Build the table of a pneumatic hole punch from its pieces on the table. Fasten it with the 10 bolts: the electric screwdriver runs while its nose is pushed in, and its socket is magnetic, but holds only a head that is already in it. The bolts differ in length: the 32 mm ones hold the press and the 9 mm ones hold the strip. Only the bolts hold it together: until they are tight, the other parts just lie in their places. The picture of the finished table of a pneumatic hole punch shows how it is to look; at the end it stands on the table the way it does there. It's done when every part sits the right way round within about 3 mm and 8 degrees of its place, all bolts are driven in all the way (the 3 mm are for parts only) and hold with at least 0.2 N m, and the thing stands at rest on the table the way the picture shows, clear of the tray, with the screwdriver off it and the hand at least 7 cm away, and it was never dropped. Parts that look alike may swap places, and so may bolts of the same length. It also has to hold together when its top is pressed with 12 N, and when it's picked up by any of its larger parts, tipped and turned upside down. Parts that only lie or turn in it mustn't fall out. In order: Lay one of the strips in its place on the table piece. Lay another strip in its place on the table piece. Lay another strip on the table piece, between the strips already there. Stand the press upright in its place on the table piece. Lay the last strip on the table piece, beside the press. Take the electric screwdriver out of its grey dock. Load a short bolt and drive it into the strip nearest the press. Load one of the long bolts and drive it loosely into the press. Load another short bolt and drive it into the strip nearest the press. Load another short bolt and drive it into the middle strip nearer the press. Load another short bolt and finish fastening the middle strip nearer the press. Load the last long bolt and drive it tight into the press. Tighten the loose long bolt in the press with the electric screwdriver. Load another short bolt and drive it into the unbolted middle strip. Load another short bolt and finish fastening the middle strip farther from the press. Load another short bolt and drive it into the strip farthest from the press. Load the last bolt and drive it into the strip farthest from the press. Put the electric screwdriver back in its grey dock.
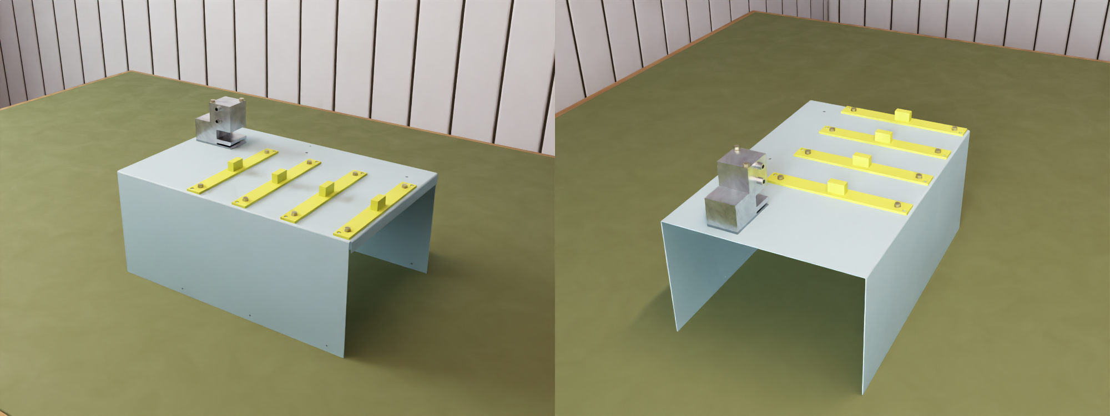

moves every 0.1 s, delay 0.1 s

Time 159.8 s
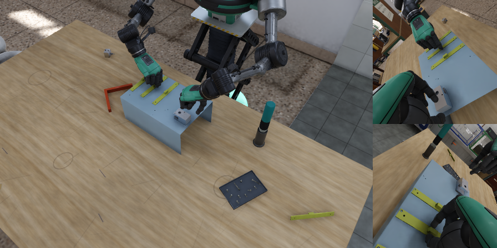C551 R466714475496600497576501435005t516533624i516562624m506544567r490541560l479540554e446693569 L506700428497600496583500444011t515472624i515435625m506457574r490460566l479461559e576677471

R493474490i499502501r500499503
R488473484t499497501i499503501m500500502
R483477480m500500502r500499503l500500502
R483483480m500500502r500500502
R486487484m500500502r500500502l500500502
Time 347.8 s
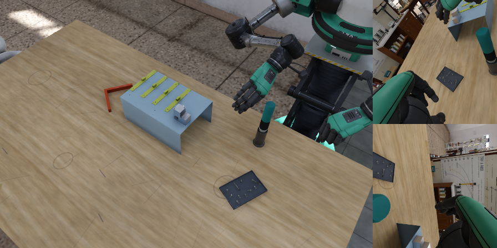C551 R548685425432572514476495403096t515488623i521606624m504606625r488606621l473601604e554683513 L610687385500600497599500516011t515471624i515435625m507457574r490460566l478461559e703682405

R539501498506491517500 L535503485500484499500
R540507501506491516500 L534502485500484499500
R542517502507491517500 L538504483501481500500
R539522503506493516500 L544505478501479500500
R532522503505494512500 L548507475501478500500
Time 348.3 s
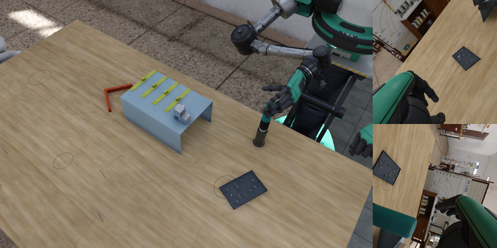C551 R569687423411545508492502400096t515488623i521606624m504606625r488606621l473601604e559684505 L629689376501600498588500547011t515471624i515435625m507457574r490460566l478461559e720683408

R527525505504495510500e509505494 L547506475501478500500
R527532507504495510500 L543505478501479499500
R527536507504495510500 L534503483500483499500
R526538506504495509500 L524503487500488499500
R522535505503496508500 L514502492500493500500
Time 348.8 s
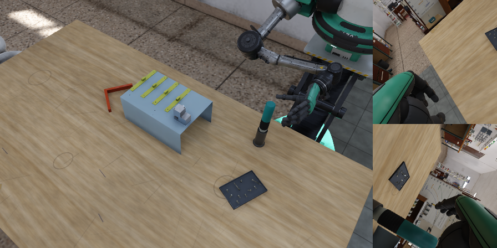C551 R584701425403526501501509400096t515488623i521606624m504606625r488606621l473601604e564689501 L651692364501600500565499576011t515471624i515435625m507457574r490460566l478461559e737680414

R516533504502497506500
R505532503502498505500e508515509
R493532502502498504500
R485526502
R483516501
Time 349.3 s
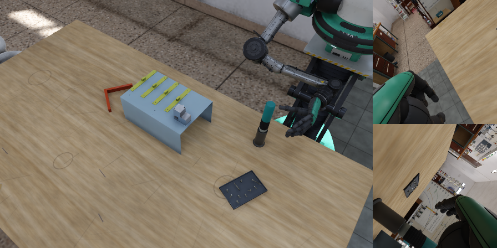C551 R590718427401514497505514401096t515488623i521606624m504606625r488606621l473601604e570696503 L654692361501600500560499580011t515471624i515435625m507457574r490460566l478461559e739679415

R488508500500499500500
hold
R499500500
hold
hold
L500499500
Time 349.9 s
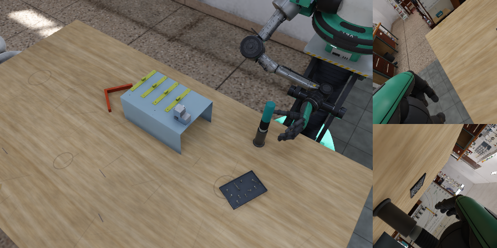C551 R585722427401514496506514401096t515488623i521606624m504606625r488606621l473601604e567695506 L654692361501600500560499580011t515471624i515435625m507457574r490460566l478461559e739679415

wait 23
R495500500
R489501500
R481503501
R473505501
R466506500
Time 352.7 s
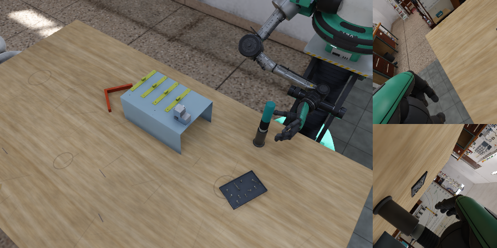C551 R581723427401514496506514401096t515488623i521606624m504606625r488606621l473601604e565694508 L654692361501600500560499580011t515471624i515435625m507457574r490460566l478461559e739679415

R463506499
R467504499
R472501498500500500500
R479500498
R484500499
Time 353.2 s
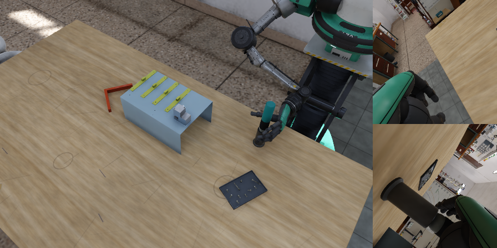C551 R564725427401514496506514401096t515488623i521606624m504606625r488606621l473601604e558691516 L654692361501600500560499580011t515471624i515435625m507457574r490460566l478461559e739679415

R488499499
R490499499
R494499499
hold
hold
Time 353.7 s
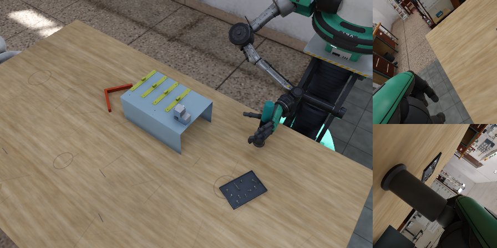C551 R558725426401514496506514401096t515488623i521606624m504606625r488606621l473601604e556689518 L654692361501600500560499580011t515471624i515435625m507457574r490460566l478461559e739679415

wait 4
Ri501500500m501500500r500487502l499500500
Ri502500500r500455492l502475505
Rm502500500r501439469l506446492
Rr502452450l507441464
Rr502478455l504465454
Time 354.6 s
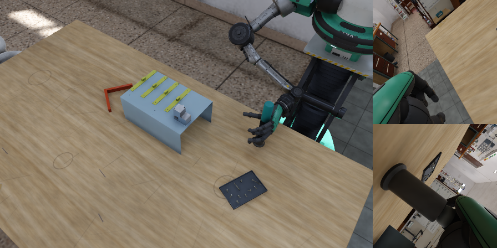C551 R558725426401513496506514401096t515488623i523605625m505606625r488575620l474586609e556689518 L654692361501600500560499580011t515471624i515435625m507457574r490460566l478461559e739679415

Rr501495478l501491465
Rl500501487
Rr500500493l501502488
Rt500503501i501500500m500499500r500501488l500503484
Rt500510501i501494500m500493500r500501490l500502486
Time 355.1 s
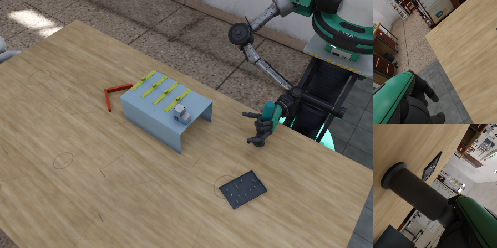C551 R557725426401513496506514401096t515488623i523604625m506606625r490540575l479537573e556689518 L654692361501600500560499580011t515471624i515435625m507457574r490460566l478461559e739679415

Rt500515501i500489500m500488500r500501491l500502487
Rt500513500i500489500m500487500
Rt500501500i500501500m500498500
Rt501513500i500494500m500492500
Rt501525498i499486500m500486499l501502488
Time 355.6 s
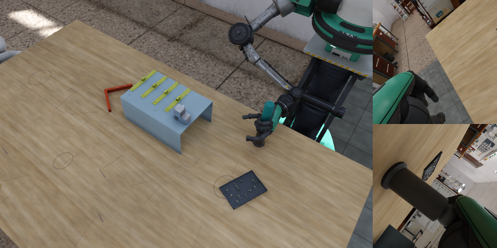C551 R557725426401513496506514401078t515502625i524595626m506595625r490539575l478537572e556689518 L654692361501600500560499580011t515471624i515435625m507457574r490460566l478461559e739679415

Rt502536495i499479499m500480498
Rt500491500i500502500m500502501r500500494l501501490
Rm500509501r500500493l501501489
Rr500500492l501501487
Rr501501491l501502486
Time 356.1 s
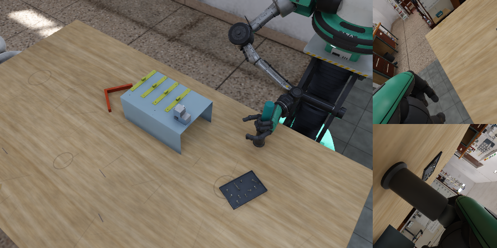C551 R557725426401513496506514401058t516514625i523586626m506586626r490539575l478537572e556689518 L654692361501600500560499580011t515471624i515435625m507457574r490460566l478461559e739679415

Rt500500499i500502500m500499500r500502488l500504483
Rt500505500i500497500m500495500r500501490l500502486
Rr500501491l500502487
Rt500505500m500495500r500501492l500502488
Rt500504500i500497500m500495500
Rt500504500i500496500m500495500
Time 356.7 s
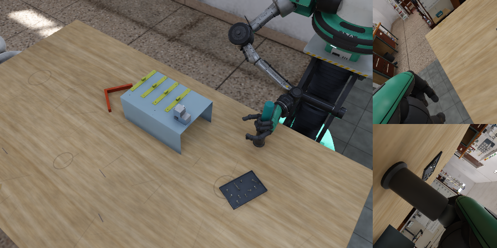C551 R557725426401513496506514401061t515510625i523586626m506585625r490539574l478537572e556689518 L654692361501600500560499580011t515471624i515435625m507457574r490460566l478461559e739679415

Rt500504500m500495500
Rt500504500i500496500m500495500
Rt499504500i500496500m500495500
Rt499504500i500496500m500495500
Rt500504500i500495500m500495500
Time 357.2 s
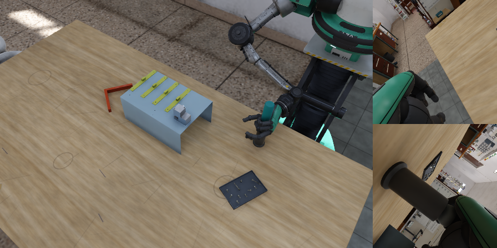C551 R557725426401513496506514401048t515516624i523581626m506577625r490539575l478537572e556689518 L654692361501600500560499580011t515471624i515435625m507457574r490460566l478461559e739679415

Rt500504500i500495500m501495500
Rt500504500i500494500m501495500
Rt500504500i500494500m500495500
Rt500504500i500494500m500495500
Rt500504500i500494500m500495500
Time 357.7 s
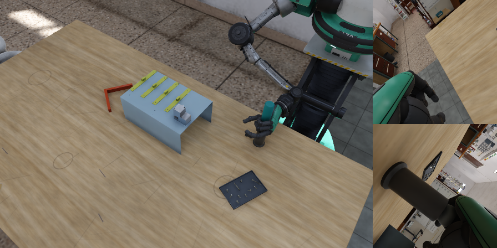C551 R557725426401513496506514401034t515522625i523573626m507569625r490539575l478537572e556689518 L654692361501600500560499580011t515471624i515435625m507457574r490460566l478461559e739679415

Rt500505500i500494500m500495500
Rt500505500i500493500m500495500
Rt500505500i500493500m500495500
Rt500505500i500493500m500495500
Rt500505500i500493500m500495500
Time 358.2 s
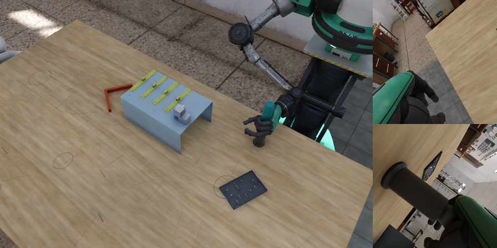C551 R557725426401513496506514401019t515528625i523563626m506561625r490539575l478537572e556689518 L654692361501600500560499580011t515471624i515435625m507457574r490460566l478461559e739679415

Rt500505500i500493500m500495500
Rt500505500i500493500m500494500
Rt500505500i500494499m500494500
Rt500504499m500498499
Rt502518493i498491496m499493495l501502488
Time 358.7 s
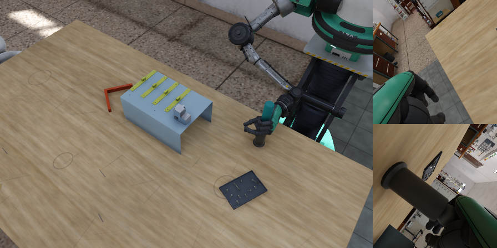C551 R557725426401513496506514401003t515535625i524553626m506553626r490539574l478537572e556689518 L654692361501600500560499580011t515471624i515435625m507457574r490460566l478461559e739679415

Rt504530485i496487493m499488492
Rt504532482i496485491m499486491
Rt504527485i496484491m498489493
Rt504529484i497482491m497488493
Ri496483492
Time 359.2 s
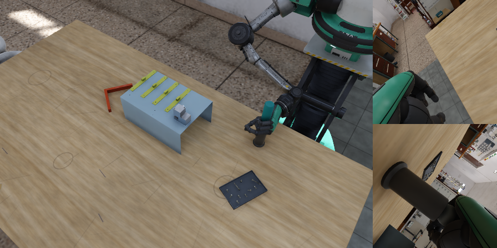C551 R557725426401513496506514401000t515545621i522550624m506548622r490539574l479537572e556689518 L654692361501600500560499580011t515471624i515435625m507457574r490460566l478461559e739679415

R503499500
R503497500t504528484i494483492m498488493
R503494500
R503490499e498495497
R503487499t504529484i494482491m498488493
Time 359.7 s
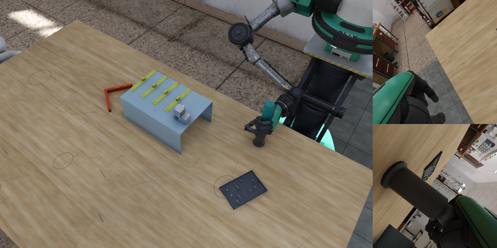C551 R557725426401513496506515401000t516545621i524549625m506547622r490539574l479537572e556688518 L654692361501600500560499580011t515471624i515435625m507457574r490460566l478461559e739679415

R502487500
R501491501t503521489i496488494m499491495r500501495l501501491
Rt500506497i498497498m499497498r500500498l500500498
R500497500t500499500i500501500m500501500r500500499l499500500
R500498500t500499500i501501500m500502500r500500499l500500499
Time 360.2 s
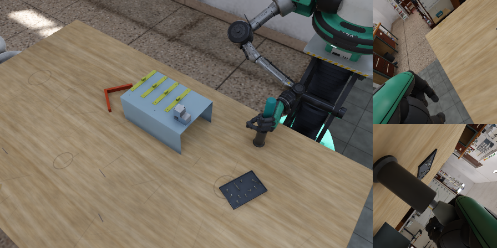C551 R558720426401513496506514401000t515544622i523550625m505547622r490539575l479537573e555687518 L654692361501600500560499580011t515471624i515435625m507457574r490460566l478461559e739679415

Rt500499500i500501500m500502500
Rt500499500i500502500m500503500l500500498
Rt499492501i501509500m501509501r500500495l500500494
Rt499482502i501514501m501515502r500499494l500501488
Rt499474501i500518500m501520502r500501489l499502486
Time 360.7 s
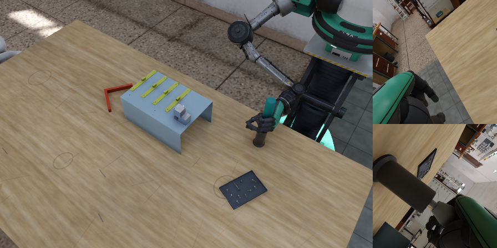C551 R558720426401513496506514401000t516540622i524554625m506552623r490539576l479537574e555687518 L654692361501600500560499580011t515471624i515435625m507457574r490460566l478461559e739679415

Rt500473500i499519500m500520502r500501489l499503484
Rt500480500i499519499m500520501l500503485
Rt500485501i500518500m500519501r500501490l500503484
Rt500487501i500517500m500518500r500502489l500505482
Rt500492500l500506483
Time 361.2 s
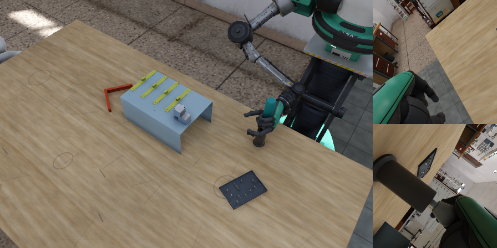C551 R557720426401513496506514401062t515506624i524583625m507583625r490539574l479537571e555687518 L654692361501600500560499580011t515471624i515435625m507457574r490460566l478461559e739679415

Rt500497500r500503488l500506482
Rr500503487l500505481
Rt500503500i500497500m500496500r500503489l500503484
Rt500505500i500496500m500495500r500502492l500503487
Ri500496500m500495500r500502493l500503488
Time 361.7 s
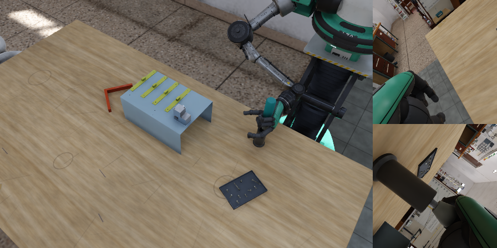C551 R557720426401512496506514401079t515500625i524593626m507594625r490538573l479536571e555687518 L654692361501600500560499580011t515471624i515435625m507457574r490460566l478461559e739679415

Rt500504500i500496500m500495500l500503489
Rt500504500i500495500m500495500
Rt500504500m500495500
Rt500504500i500495500m500495500
Rt500504500i500495500m500495500
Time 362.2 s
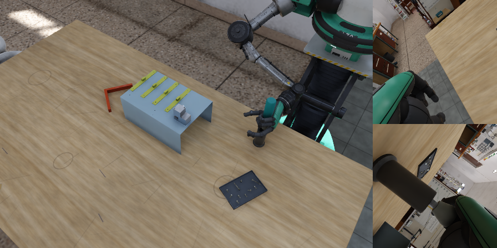C551 R557720426401513496506514401064t515506624i524586625m506585625r490539574l478537572e555687518 L654692361501600500560499580011t515471624i515435625m507457574r490460566l478461559e739679415

Rt500504500i500495500m500495500
Rt500504500i500495500m500495500
Rt500504500i500495500m500495500
Rt500504500i500495500m500495500
Rt500504500i500495500m500495500
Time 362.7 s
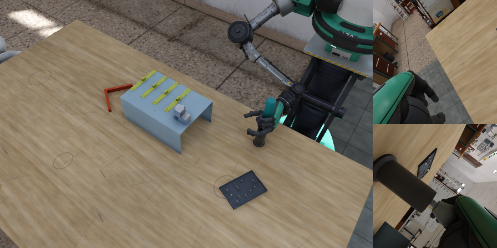C551 R557720426401513496506514401051t515512624i524578626m506577625r490539574l478537572e555687518 L654692361501600500560499580011t515471624i515435625m507457574r490460566l478461559e739679415

Rt500504500i500495500m500495500
Rt500504500i500495500m500495500
Rt500505500i500495500m500495500
Rt500505500i500494500m500495500
Rt500505500i500494500m500495500
